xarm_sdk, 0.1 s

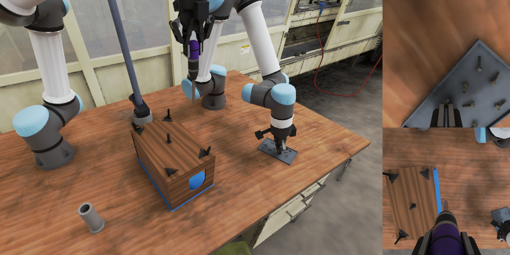R 350 114 1214, 0 1 -100, 0 100 1, 34. L 543 421 792, 11 17 -98, -84 55 0, 2. Camera 861 -183 1394, -67 38 -64, 50 87 -2
right.set_servo_cartesian([349.7, 113.9, 1213.6, 179.5, 0.0, 179.9])
right.set_gripper_position(334)
left.set_servo_cartesian([542.8, 420.9, 791.9, -179.9, 11.9, -123.0])
left.set_gripper_position(17)

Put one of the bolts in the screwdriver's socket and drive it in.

right.set_servo_cartesian([349.6, 114.0, 1214.6, 179.5, 0.0, 179.9])
right.set_gripper_position(237)
left.set_servo_cartesian([542.8, 420.8, 804.9, -179.9, 11.9, -123.0])
left.set_gripper_position(0)
